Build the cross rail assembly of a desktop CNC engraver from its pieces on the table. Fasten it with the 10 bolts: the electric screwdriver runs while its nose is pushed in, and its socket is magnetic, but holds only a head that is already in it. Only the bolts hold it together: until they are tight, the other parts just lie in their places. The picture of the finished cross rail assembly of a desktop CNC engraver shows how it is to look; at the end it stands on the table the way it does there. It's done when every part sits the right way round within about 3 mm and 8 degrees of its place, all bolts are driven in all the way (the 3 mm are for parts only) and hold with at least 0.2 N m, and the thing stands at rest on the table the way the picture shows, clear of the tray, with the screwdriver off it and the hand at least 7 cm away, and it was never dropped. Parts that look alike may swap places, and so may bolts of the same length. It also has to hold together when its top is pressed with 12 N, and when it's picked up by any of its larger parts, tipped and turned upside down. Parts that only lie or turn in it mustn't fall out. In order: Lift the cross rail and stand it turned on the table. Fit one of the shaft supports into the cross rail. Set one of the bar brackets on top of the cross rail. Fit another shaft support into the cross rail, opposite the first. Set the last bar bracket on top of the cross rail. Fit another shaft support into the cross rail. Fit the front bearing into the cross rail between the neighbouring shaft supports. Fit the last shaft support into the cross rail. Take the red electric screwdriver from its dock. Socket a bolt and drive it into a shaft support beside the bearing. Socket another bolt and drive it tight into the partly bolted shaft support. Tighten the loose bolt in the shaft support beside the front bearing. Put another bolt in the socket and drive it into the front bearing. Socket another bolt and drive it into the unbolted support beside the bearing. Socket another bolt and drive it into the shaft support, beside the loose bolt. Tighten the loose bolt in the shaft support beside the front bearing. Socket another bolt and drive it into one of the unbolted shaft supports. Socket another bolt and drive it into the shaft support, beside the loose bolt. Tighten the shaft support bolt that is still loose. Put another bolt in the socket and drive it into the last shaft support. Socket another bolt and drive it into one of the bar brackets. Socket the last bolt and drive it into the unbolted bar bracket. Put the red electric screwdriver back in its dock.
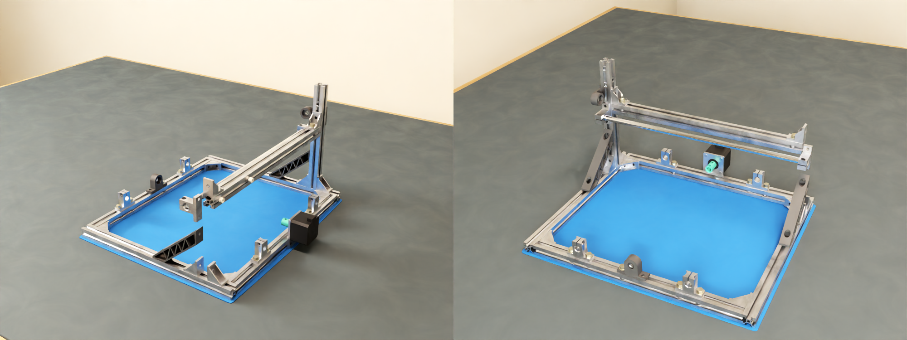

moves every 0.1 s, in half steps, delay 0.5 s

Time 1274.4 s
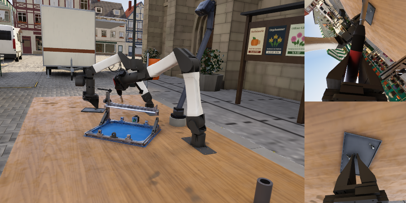C512 R411600627497600500533501406010 L450552581419524553474567430031

hold
hold
hold
hold
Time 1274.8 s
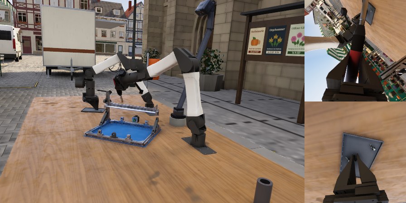C512 R411602627497600500532501405010 L450552581419524553474567430031

hold
hold
hold
hold
hold
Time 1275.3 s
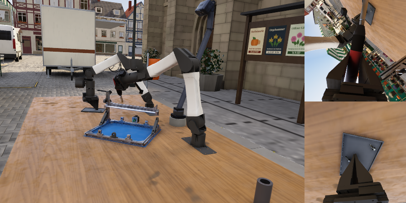C512 R411602627497600500532501405001 L450552581419524553474567430031

hold
hold
hold
hold
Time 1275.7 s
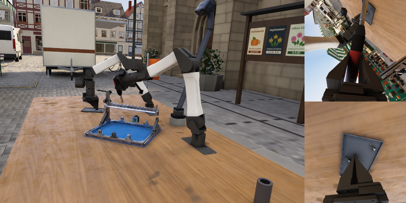C512 R411602627497600500532501405001 L450552581419524553474567430031

hold
hold
hold
hold
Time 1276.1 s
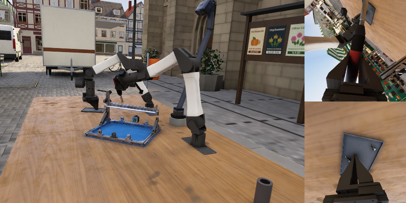C512 R411602627497600500532501405002 L450552581419524553474567430031

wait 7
R502510502500502498500
R500502500500500500500
R497494496
R495482497498500502500
R493472497
R493464495499498504500
R495458495499494504500
R495460495499490506500
R495466497499486506500
R499480496499480504500
R502490498500474502500
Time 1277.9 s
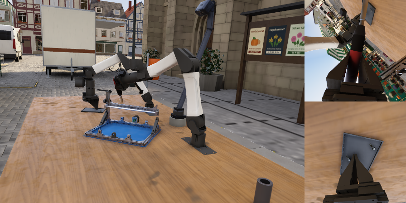C512 R411600627498600500533501405002 L450552581419524553474567430031

R505494497500466502500
R509494496500460502500
R509496496502456502500
R507496494502454502500
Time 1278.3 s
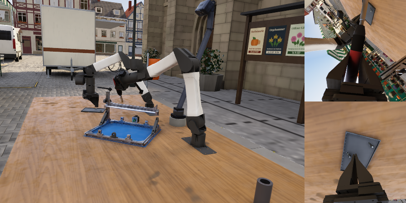C512 R411597627497600500539501408002 L450552581419524553474567430031

R505498495502452502500
R505498495502452502500
R503500493500452502500
R502500491501452504500
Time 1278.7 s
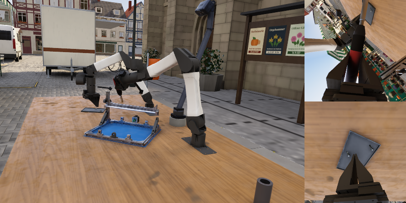C512 R412596626497600500557502418002 L450552581419524553474567430031

R500498492501454504500
R502498491503454504500
R500496492502454502500
R502498489502454502500
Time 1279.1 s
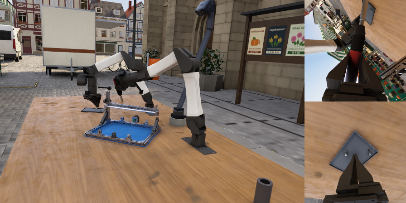C512 R413597626497600500578502437002 L450552581419524553474567430031

R500502490500460502500
R500508492500466502500
R501516496500476500500
R501522496502486500500
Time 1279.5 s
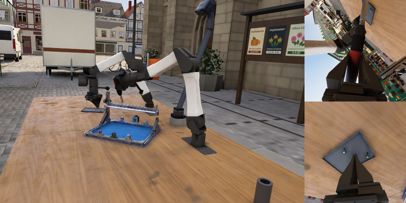C512 R414598624497600500591503460002 L450552581419524553474567430031

R501516496
R500512498
R502510500
hold
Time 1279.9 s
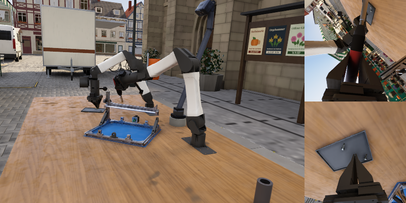C512 R414600623498600500598502479002 L450552581419524553474567430031

hold
hold
hold
hold
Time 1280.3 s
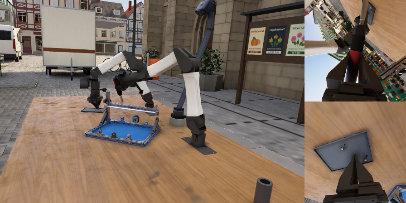C512 R413601623497600500598503481002 L450552581419524553474567430031

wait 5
R502508500500500498500
R503514504
R503518504497500496500
hold
hold
R503512504
R503510504
R500504502500500500500
R498500500500498502514
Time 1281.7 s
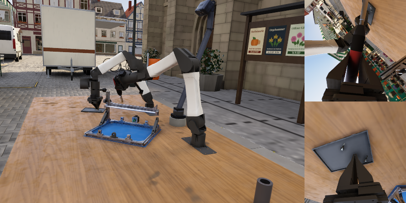C512 R413601623497600500598503481002 L450552581419524553474567430031

R498500500500498502512
hold
R500500502
hold
hold
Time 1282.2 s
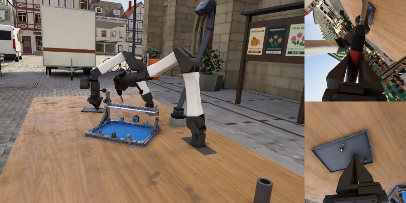C512 R413602623497600499598503481014 L450552581419524553474567430031

hold
hold
hold
hold
hold
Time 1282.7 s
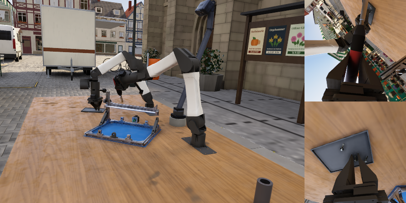C512 R414602623498600499598502481014 L450552581419524553474567430031

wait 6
R498496500
R496494499
R494486501498500502500
R492474502
R493466497499500504500
R493458497499502504503
R494460501499506504500
R496466503499510504496
R503476504498516502500
R511486506498524500500
R514490507498532500500
R514490507498538502500
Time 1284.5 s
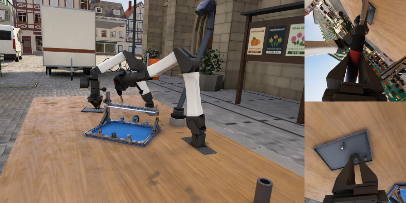C512 R414598623498600499598502480017 L450552581419524553474567430031

R515492505498542502500
R515494505498544502500
R515496503498546500500
R513498503498546500500
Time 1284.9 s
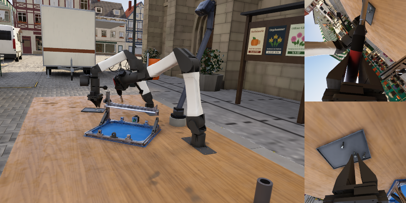C512 R415596623498600499596502471013 L450552581419524553474567430031

R513496503498546502500
R513496502498546502500
R515496501498546502500
R515496501498548500500
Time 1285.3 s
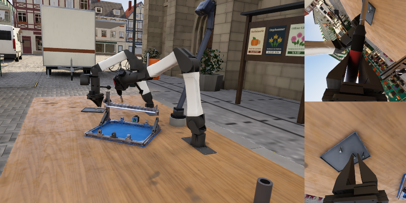C512 R417596624497600499586502449013 L450552581419524553474567430031

R512496500498548502500
R510496498498546502500
R510496498498546502500
R508496498498546502500
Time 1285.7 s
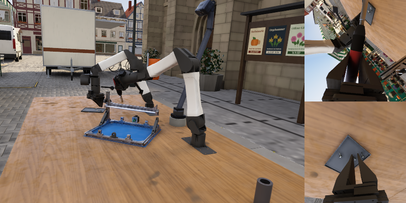C512 R419596624497600499572502431013 L450552581419524553474567430031

R506496499498546502500
R504496497498546502500
R504496497498546502500
R503496495498548502500
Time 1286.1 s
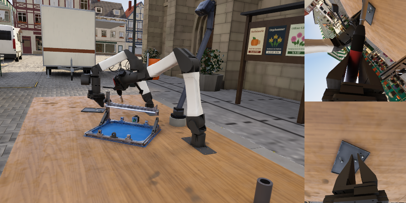C512 R421596624497600499548501412013 L450552581419524553474567430031

R501496496498548502500
R499496496498546502500
R499496496498546502500
R499496496498546502500
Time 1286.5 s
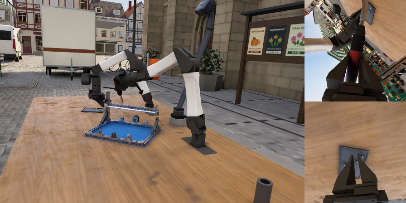C512 R422596623497600499527500404013 L450552581419524553474567430031

R499496496498546502500
R499496496498546502500
R497496496498546502500
R495496497498546502500
